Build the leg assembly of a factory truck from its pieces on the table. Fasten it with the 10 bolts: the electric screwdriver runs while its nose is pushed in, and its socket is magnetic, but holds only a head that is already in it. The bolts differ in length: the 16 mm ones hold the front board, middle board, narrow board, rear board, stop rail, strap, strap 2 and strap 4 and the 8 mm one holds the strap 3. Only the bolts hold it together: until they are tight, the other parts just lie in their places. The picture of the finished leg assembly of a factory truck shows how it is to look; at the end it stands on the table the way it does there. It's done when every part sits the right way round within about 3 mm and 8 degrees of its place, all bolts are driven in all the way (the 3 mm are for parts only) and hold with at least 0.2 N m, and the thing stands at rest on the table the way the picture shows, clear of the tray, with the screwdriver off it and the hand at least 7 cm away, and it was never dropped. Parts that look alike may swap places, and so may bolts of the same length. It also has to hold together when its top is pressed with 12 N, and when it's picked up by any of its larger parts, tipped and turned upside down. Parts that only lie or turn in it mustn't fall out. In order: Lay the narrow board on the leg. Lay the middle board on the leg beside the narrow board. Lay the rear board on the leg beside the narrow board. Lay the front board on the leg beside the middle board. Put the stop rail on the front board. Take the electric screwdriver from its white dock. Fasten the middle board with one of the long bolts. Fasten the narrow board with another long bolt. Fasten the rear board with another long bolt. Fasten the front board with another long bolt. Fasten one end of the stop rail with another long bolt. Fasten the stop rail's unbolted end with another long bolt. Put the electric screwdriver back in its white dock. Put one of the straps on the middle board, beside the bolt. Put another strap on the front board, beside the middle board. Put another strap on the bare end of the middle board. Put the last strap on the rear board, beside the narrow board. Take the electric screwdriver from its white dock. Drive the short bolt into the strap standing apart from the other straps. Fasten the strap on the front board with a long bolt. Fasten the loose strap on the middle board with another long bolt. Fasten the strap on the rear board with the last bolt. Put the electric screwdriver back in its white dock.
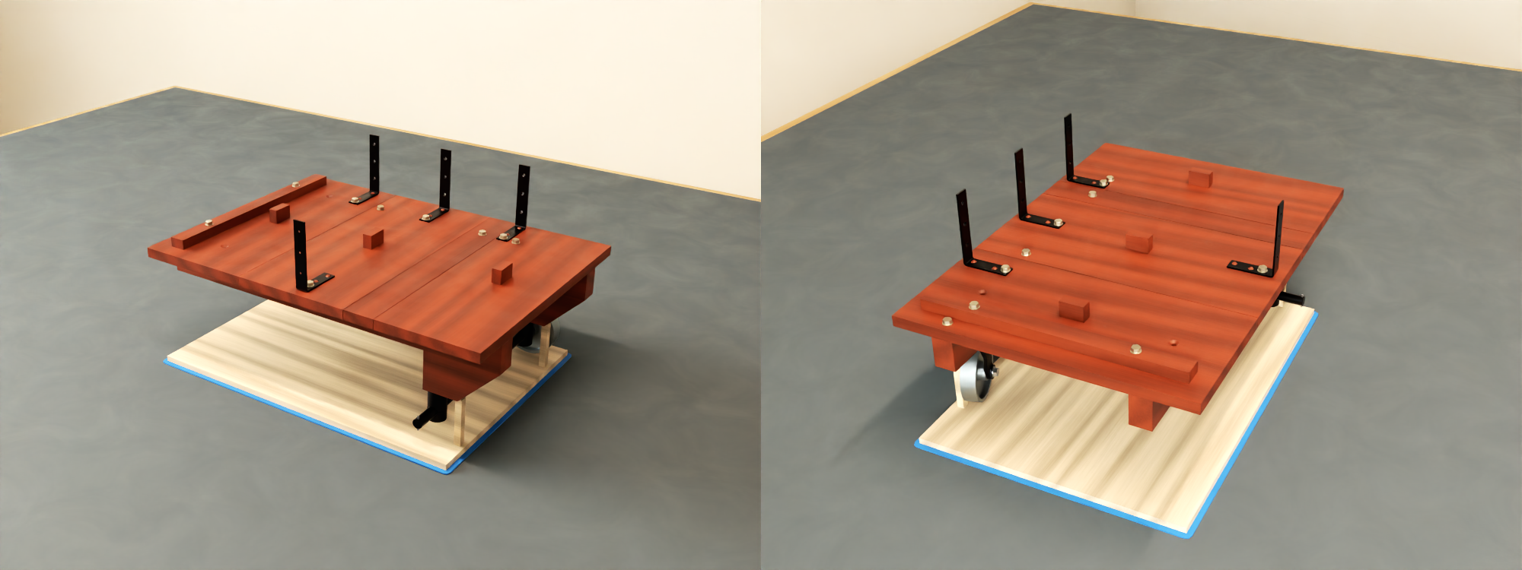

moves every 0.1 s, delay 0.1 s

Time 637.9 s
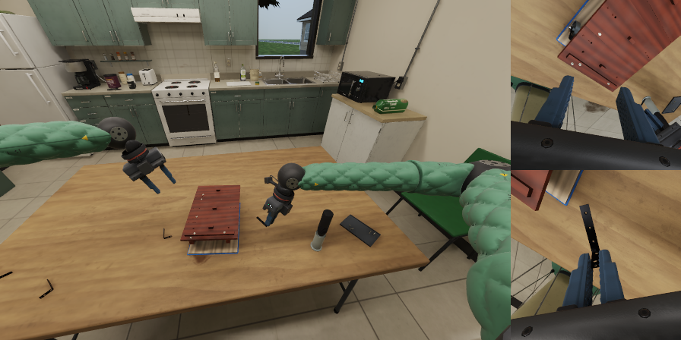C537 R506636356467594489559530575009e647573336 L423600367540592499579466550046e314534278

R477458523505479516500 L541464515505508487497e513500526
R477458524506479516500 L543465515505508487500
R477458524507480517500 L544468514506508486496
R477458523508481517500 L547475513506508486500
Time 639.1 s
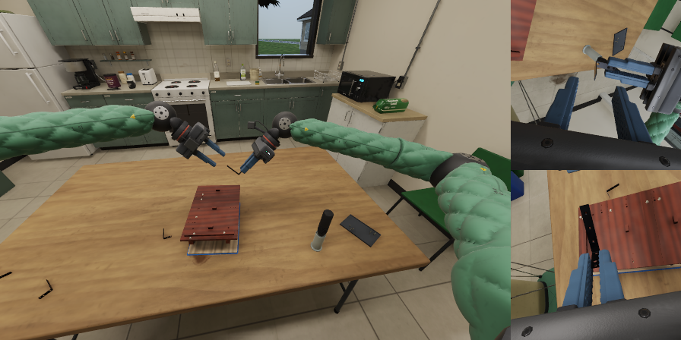C537 R484597379432569477485518597009e636574344 L465584378571570499569431523039e326540300

hold
R500499499
hold
hold
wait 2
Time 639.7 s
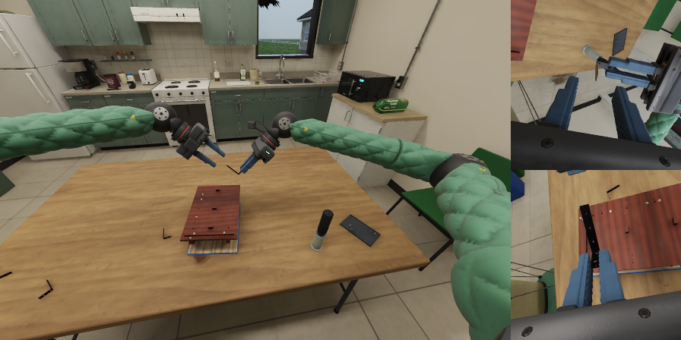C537 R484597379432569477485518597009e636574344 L464584378571570499568431524039e326540300

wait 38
L501499499500500500492
L503501499
L507505499500500500483
L511509499
L514512499500501500496
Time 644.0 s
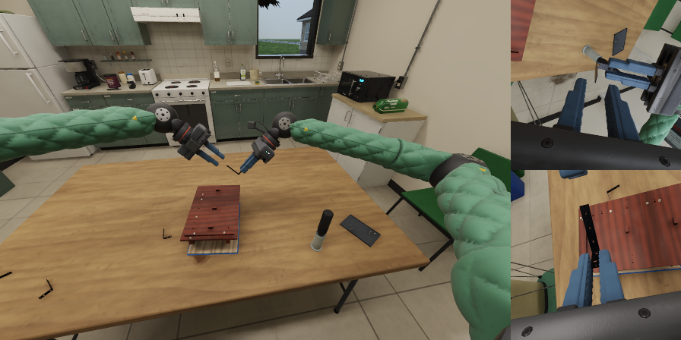C537 R484597379432569477485518597009e636574344 L466586378571570499568431524022e328540302

L514512498
L512511499e510504513
L509508499
L508506498
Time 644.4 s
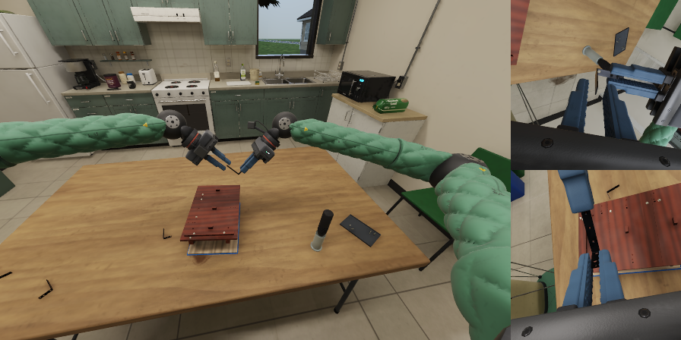C537 R483597379432569477485518597009e636574344 L471591378571570498569431523018e331541306

L505503498
hold
hold
L499499499500500500482
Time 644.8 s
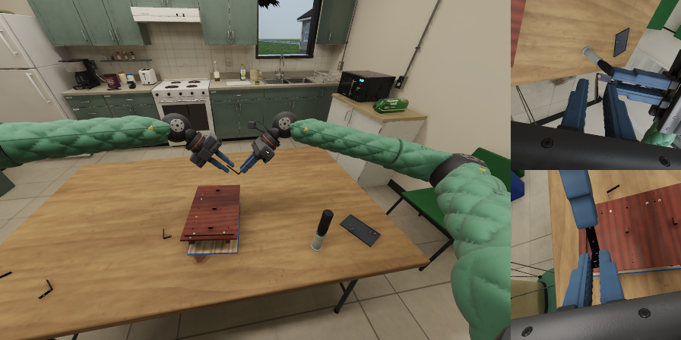C537 R483597379432569477485518597009e636574344 L473593378571570498569431523018e331541307

hold
hold
hold
hold
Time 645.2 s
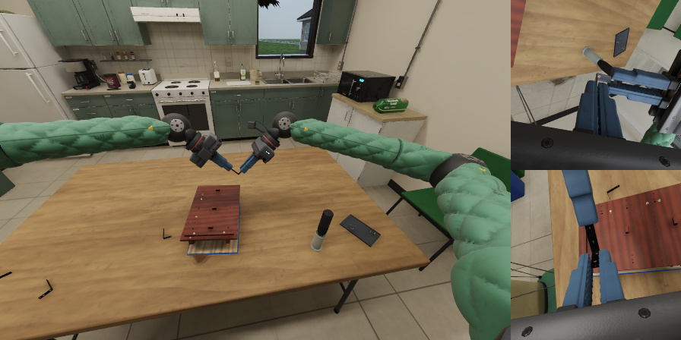C537 R483597379432569477485518597009e636575344 L473593378571570498568431523000e331541307

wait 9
R500498499500500499515
R500498499500500499513
hold
hold
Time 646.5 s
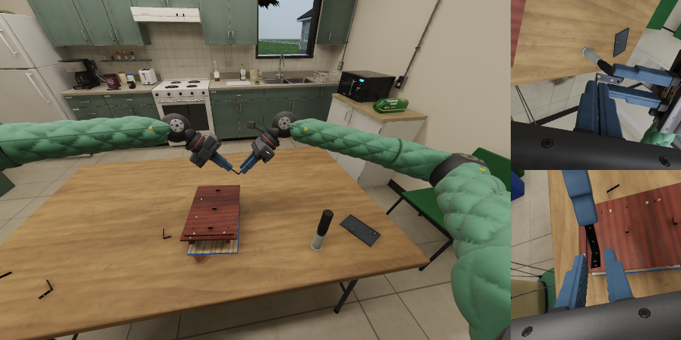C537 R483597379432570477485518597024e636574344 L473593378571570498568431523000e331541306

hold
R503496499
R507492501
R512487503501500500500
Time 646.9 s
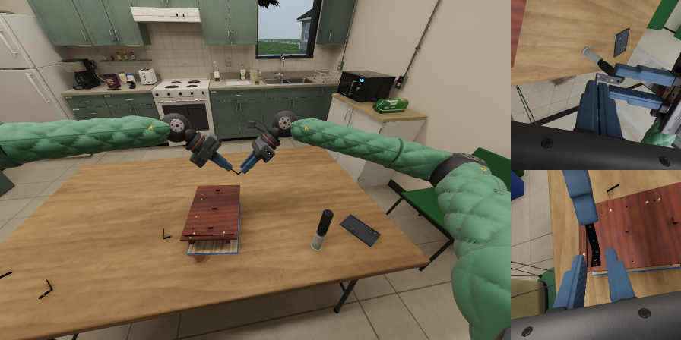C537 R485595380432570477485518597022e637574343 L473593378571570498569431523000e331541306

R514485504501500499500
R519489505503499493500 L497501499501500502500
R526496505506499485500 L490505500501501504500
R534505505509498478500 L480512501502501508500
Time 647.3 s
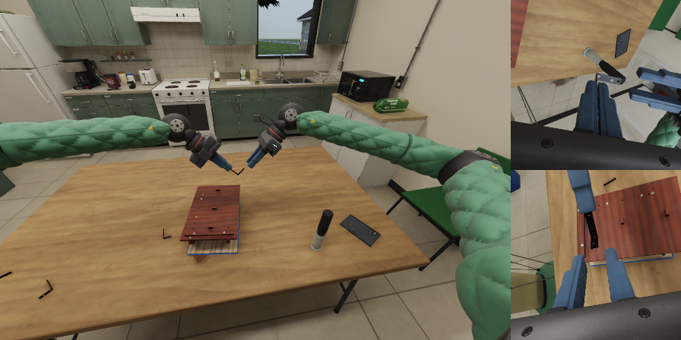C537 R493592382440577479486515598022e639568342 L472594378569572498571433522000e331541306

R540514505511498472500e498473504 L470519502502502512500
R541523504512497469500 L462525502502503516500
R541528505513497468500 L456529503503504519500
R534531504511497471500 L453533503503504520500
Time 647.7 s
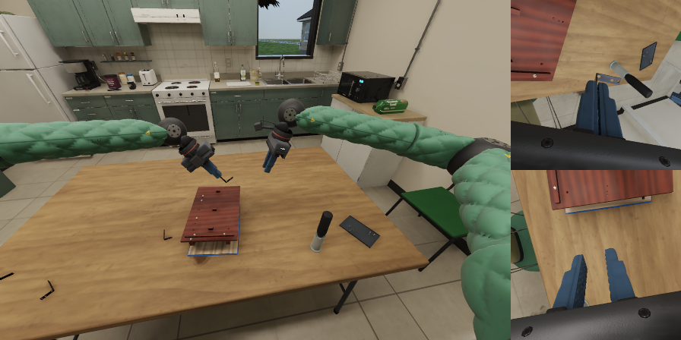C537 R510603384476597492487505599022e640560343 L457606380553585499584448517000e330538304

R523529503508498477500 L453531504503505520500
R513525501505498485500 L453532504502505520500
R506520499503499493500e491503507 L455532504502504520500
R502512498 L458534503502504520500e510496510
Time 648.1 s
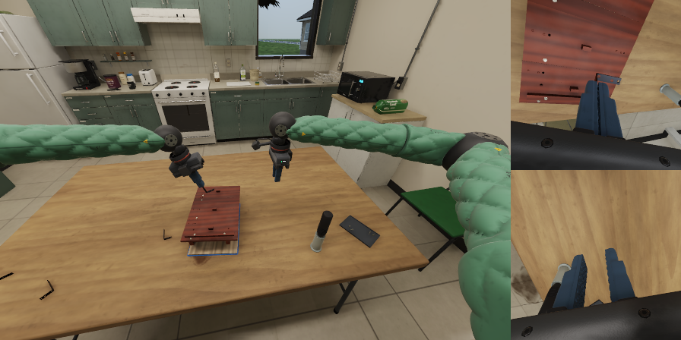C537 R517612385499600500485500599022e637558345 L438619382527596499596473510000e329535303

L461537502501505520500
L469535503501505518500
L481537501501503514500
L490529500501502509500
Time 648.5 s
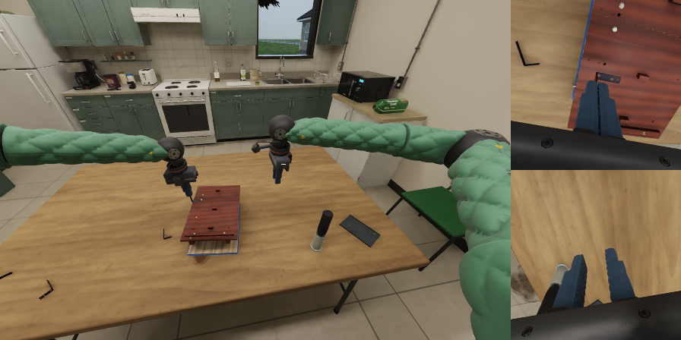C537 R517614385499600500485500599022e637557345 L425635384504600500600496504000e333534307

L497520499500501505500e511506514
L499511498
hold
hold
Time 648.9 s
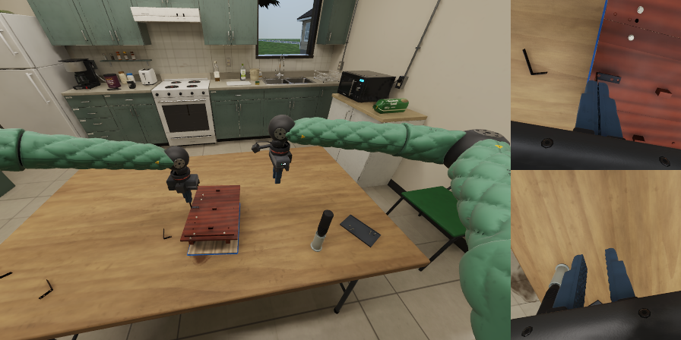C537 R517613385499600500485500599022e637557345 L424641383499600500600501503000e335535309

hold
hold
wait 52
L500499499
L500500500
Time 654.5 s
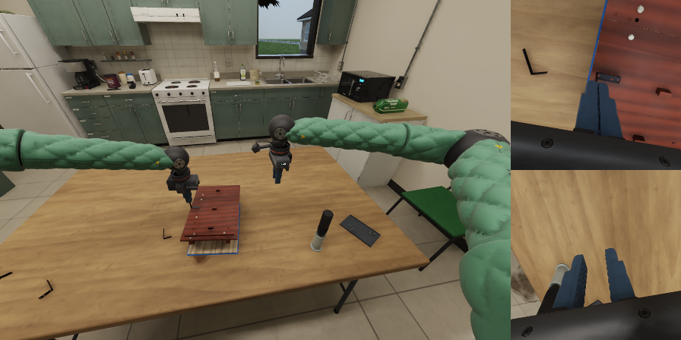C537 R517613385499600500485500599022e637557345 L424641384499600500600501503000e335535309

L500501500
L501501499
L500501499
L500501499
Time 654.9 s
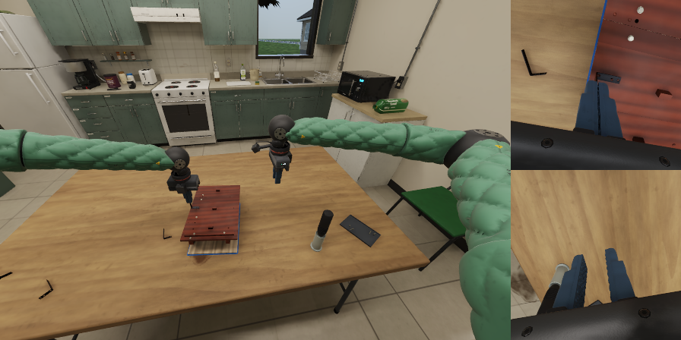C537 R517613385499600500485500599022e637557345 L425642384499600500600501503000e335535310

L500501499
L500501499
hold
L499500499
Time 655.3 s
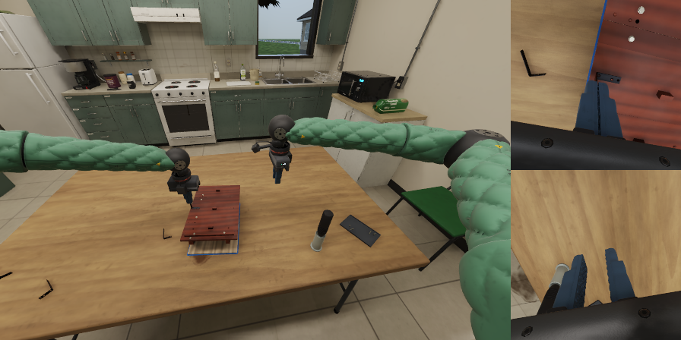C537 R517613385499600500485500599022e637557345 L425642384499600500600501503000e335536310

L499499498
L500499498
L501499499
L501499500
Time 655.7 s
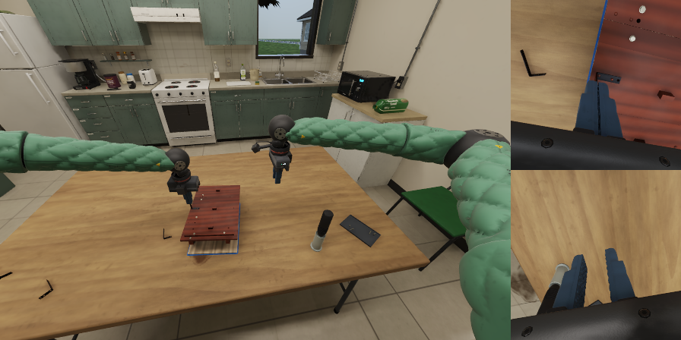C537 R517613385499600500485500599022e637557345 L425643384499600500600501503000e335536310

hold
L500500499
hold
hold
hold
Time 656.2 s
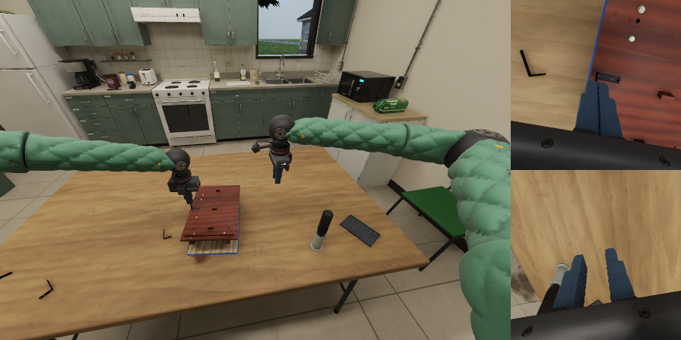C537 R517613385499600500485500599022e637557345 L425643384499600499600501503000e335536310

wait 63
L500499499500500500514
hold
hold
hold
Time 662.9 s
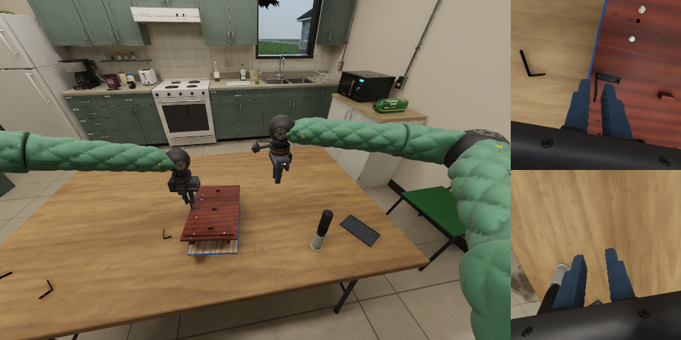C537 R517613385499600500485500599022e637557345 L425643384499600499600501503014e335536310

L500496499
L500490499
L500483499500501499500
L499478498500502499500
L493475495499506498504
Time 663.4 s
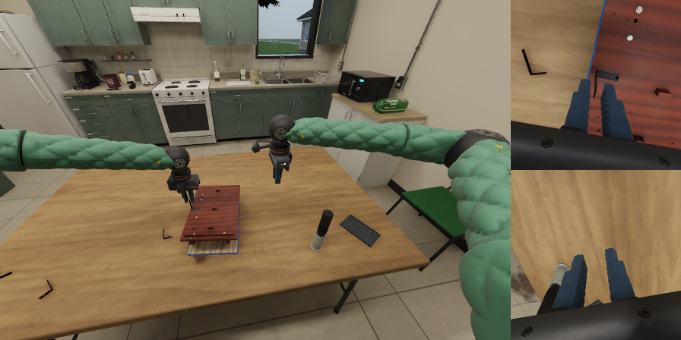C537 R517613385499600500485500599022e637557345 L425639384500600499600500502014e334534309

L482472491498513496500e486495482
L468475485497518494508
L458483480497520493500
L452491478497521492503e470512461
